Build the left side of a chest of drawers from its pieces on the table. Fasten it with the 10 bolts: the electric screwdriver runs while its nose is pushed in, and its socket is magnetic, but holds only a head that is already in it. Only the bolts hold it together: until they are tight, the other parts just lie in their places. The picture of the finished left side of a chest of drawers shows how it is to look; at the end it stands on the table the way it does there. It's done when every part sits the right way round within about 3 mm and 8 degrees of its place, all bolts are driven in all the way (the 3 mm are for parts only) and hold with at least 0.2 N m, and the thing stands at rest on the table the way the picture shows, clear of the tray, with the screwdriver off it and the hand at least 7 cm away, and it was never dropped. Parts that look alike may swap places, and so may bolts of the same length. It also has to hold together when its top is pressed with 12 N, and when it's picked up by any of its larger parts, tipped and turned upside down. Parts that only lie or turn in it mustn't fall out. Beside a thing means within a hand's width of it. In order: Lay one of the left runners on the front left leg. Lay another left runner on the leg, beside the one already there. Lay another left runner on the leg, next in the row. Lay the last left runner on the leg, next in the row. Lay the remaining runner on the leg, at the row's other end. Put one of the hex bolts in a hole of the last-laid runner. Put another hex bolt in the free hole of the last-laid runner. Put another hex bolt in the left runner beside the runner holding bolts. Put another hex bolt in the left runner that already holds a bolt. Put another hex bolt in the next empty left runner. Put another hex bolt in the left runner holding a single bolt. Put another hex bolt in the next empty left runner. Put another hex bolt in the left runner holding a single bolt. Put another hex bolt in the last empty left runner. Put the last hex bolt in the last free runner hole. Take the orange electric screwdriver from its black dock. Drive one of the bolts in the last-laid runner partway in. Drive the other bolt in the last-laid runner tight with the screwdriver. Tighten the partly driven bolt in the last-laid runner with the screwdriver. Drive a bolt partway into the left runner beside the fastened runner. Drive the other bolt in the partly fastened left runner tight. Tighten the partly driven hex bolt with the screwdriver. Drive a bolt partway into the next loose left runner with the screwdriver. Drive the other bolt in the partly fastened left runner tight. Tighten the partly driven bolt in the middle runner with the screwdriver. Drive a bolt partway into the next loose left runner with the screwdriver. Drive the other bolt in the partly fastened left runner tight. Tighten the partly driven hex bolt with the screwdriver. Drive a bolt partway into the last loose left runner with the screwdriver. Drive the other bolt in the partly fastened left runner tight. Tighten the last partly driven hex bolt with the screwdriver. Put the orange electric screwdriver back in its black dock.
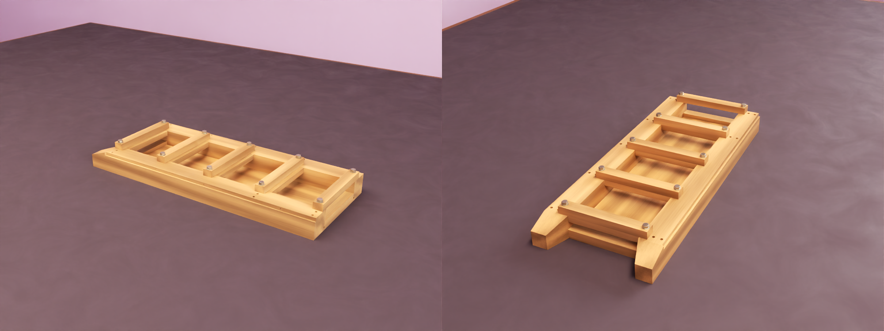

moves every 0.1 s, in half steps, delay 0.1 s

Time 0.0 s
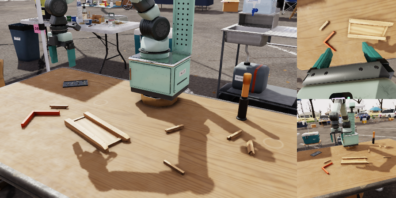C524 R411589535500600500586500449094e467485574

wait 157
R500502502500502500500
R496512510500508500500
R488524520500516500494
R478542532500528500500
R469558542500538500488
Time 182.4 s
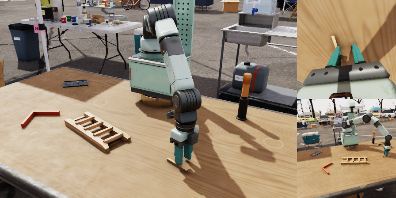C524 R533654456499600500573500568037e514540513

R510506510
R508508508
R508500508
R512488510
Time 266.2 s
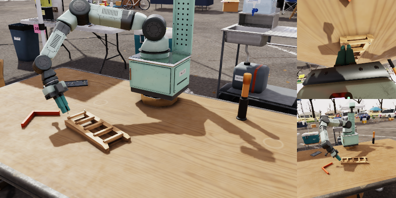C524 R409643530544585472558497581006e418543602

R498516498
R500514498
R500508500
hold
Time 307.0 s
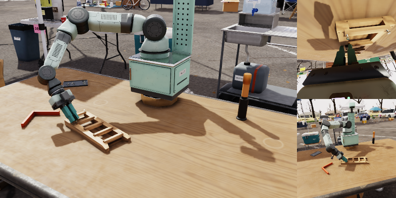C524 R422646517554576464559496581013e417553598

R492456534502528510500
R489468550508542512500
R489486560512552512500
R489496564514554512500
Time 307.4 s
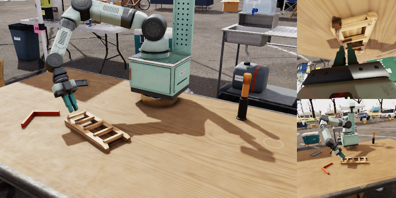C524 R420638525538581455577499564013e420539607

R487500568516556510500
R487498564518554506500
R489496562518556504500
R489496560520556504500
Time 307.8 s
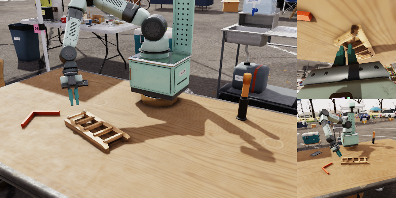C524 R417638539513588455596499527013e426522611

R491496560520554502500
R491496556520554500500
R491496558520556498500
R491496556518556496500
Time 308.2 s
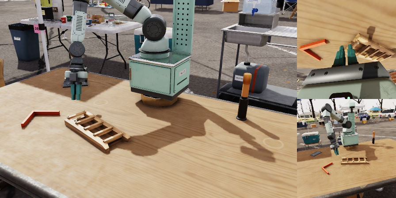C524 R415637552495594467599499484013e433509603

R489498554518554494500
R487498554518554492500
R489496554518554490500
R491498552516556488500
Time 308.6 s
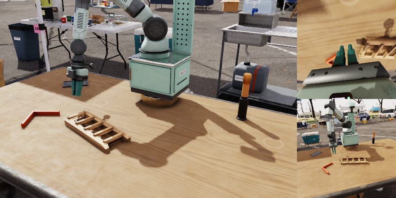C524 R413636564489598483584500446013e439502592

R491498548514556486500
R489500548514556484500
R487500546512556484503
R485498546510556484500
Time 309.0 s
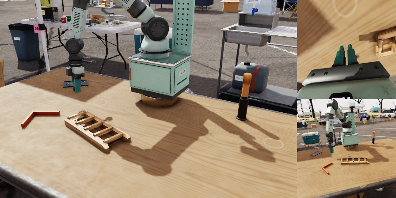C524 R411636575496600497554500416013e442501583

R485494546508554482500
R485494548506554482496
R481496550504554482500
R477498548502556482500
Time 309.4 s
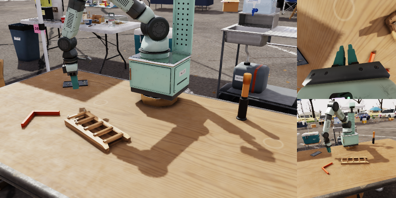C524 R407635585509600501515500401012e441504578

R477500550500556480500e470534514
R477500552498556480500
R477498554496556482500
R477496554492554484500
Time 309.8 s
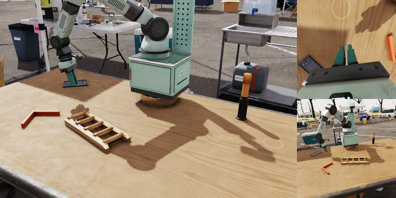C524 R402635596522597494473501404012e435511582

R477498552490554484500
R477498552490556484500
R477500552488556484500
R477502556486554486500
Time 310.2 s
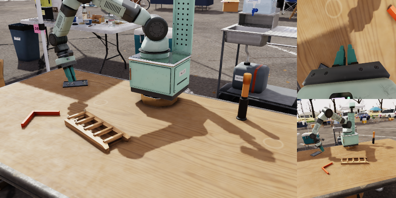C524 R397634607528593477436500423012e429517593

R477504562486554488500
R475506564484556490500
R475510564484556492500
R475514568482556494500
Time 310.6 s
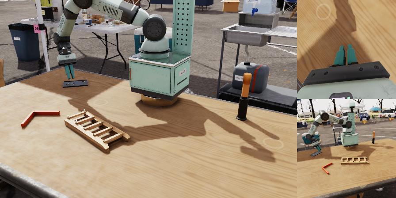C524 R392635620522587456410500455012e425525609

R475512572482556496500
R479512576482556498500
R481514576480556500500
R483516578480556502500
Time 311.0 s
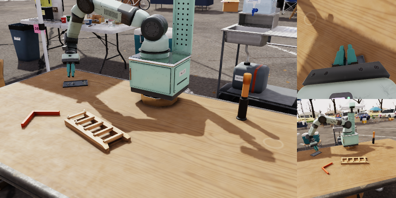C524 R387638636503579439400500496012e425533627

R481516578482556504503
R481516574482554504500
R485518570484552506500
R487520560488544508497
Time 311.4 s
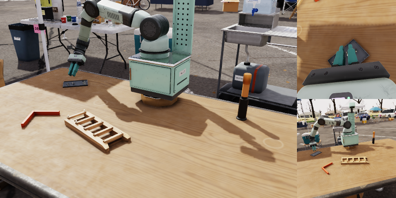C524 R383641653475570433407501536015e430540645

R489526546490534506500
R492528528494522504500
R496526512498510502500e500524508
R498516502
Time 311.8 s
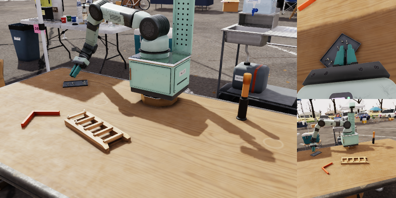C524 R381647661457564436417501556012e434546654

R500506500
hold
hold
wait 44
R494500492500502500500
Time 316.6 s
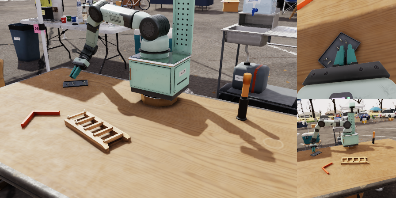C524 R381648661457564436417500556012e434548654

R488502482
R482504474
R480504470500502500500
R480506468
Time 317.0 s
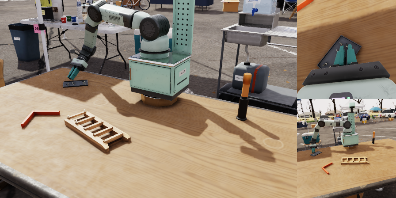C524 R378649657457564437418500557012e432547652

R482510472
R488514482
R494516492
R498512498
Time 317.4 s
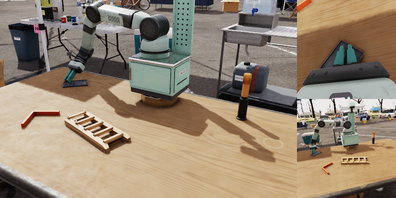C524 R375651652456564437418500557012e430548649

hold
hold
hold
Re510496514
hold
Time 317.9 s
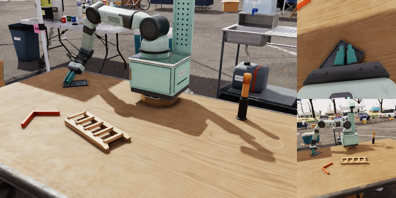C524 R375652652456564437418500557012e430550649

R500502500
R500506498
R500508500
R500508500
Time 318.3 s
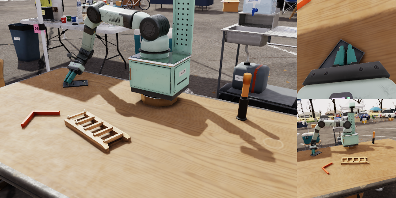C524 R375653652456564437418500557012e431549651

R500508500
hold
R502500500
hold
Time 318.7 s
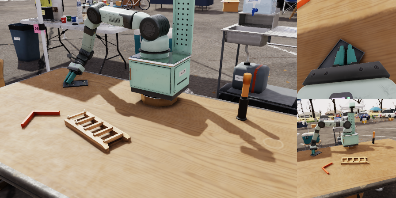C524 R375653652456564437418500557012e431550651

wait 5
R500502500
R500502500500500500489
R500502500
hold
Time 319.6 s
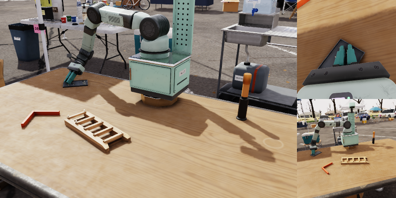C524 R375653652456564437418500557012e431550651

hold
hold
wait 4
Re506500510
hold
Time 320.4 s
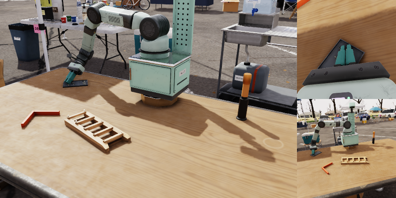C524 R375653652456564437418500557006e431550651

hold
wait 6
R500492498
R502476496
R506460480504494498500
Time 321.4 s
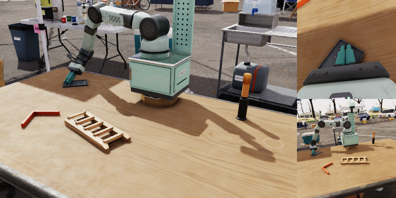C524 R375653652456564437418500558006e432549652

R515452454508486494500
R521454432514482490500
R527460416518478490500
R531466408518474490500
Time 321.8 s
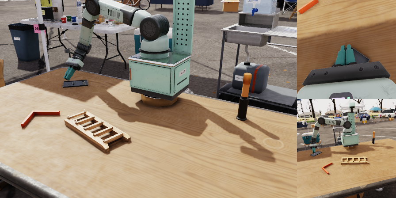C524 R377644643464569438414500551006e431536645

R533470402520472490500
R535476404522474490500
R537482404522474492500
R539484403522472494500
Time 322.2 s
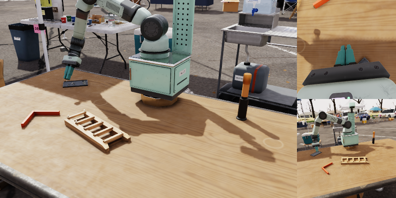C524 R385637623480580444406500534006e430521627

R539484407524472494500
R541488411526472496500
R545492409526470498500
R549498413526470498500
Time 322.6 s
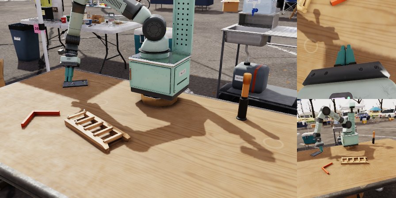C524 R393634602493590457401499513006e432510607

R553504415528468500500
R551504419528470504500
R547498417528470506500
R545496421530468506500
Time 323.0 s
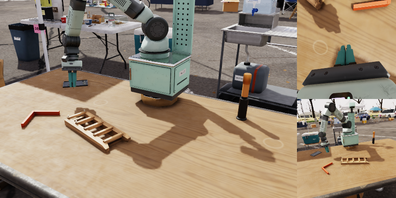C524 R404634583500597476401497489006e439504586

R547498419530466508500
R547504421530468512500
R547506413530466514500
R549506415530466516500
